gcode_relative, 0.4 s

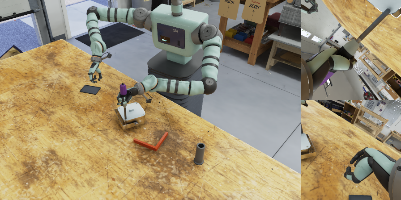R 504 -248 139, 3 34 -94, 100 -8 0, 4, tips 15 27 90, 15 52 91, 5 36 62. L 653 42 205, 98 20 -10, -20 98 5, 0, tips 30 -55 86, 16 -30 59, 5 -29 59. Base. Camera 1424 748 1026, -65 -45 -61, -56 83 0

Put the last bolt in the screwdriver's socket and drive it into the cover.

T1 G91 G1 X0.0 Y0.0 Z0.0 A0.0 B0.0 C0.0 S4.2
T2 G91 G1 X-0.8 Y-0.3 Z-1.2
